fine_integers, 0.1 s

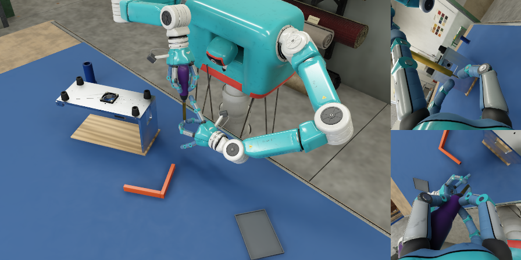R 423 115 257, 19 34 -92, -92 -27 -29, 23, tips 0 -22 120, 16 0 118, 0 14 118, -20 0 120. L 429 120 127, 8 -100 0, -97 -8 -23, 13, tips 0 13 112, 96 0 109, 0 -13 111, -96 0 109. Base. Camera 1054 800 910, -53 -53 -66, -71 70 1
42315,11500,25733,-22317,15901,658,2323,0,-2242,12044,1626,0,11768,0,1421,11822,-1987,0,12002,42856,11961,12720,11585,-13401,14389,1253,0,1318,11161,9603,0,10877,0,-1275,11105,-9560,0,10866,0,0,0

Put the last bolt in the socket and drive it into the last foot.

42351,11152,25989,-22310,15897,655,829,0,357,10340,-569,-1100,10364,-200,321,11222,913,-1000,10000,42727,13308,12875,11593,-13406,14392,1327,0,1310,11160,9563,0,10928,0,-1276,11074,-9555,0,10858,1,4,-1
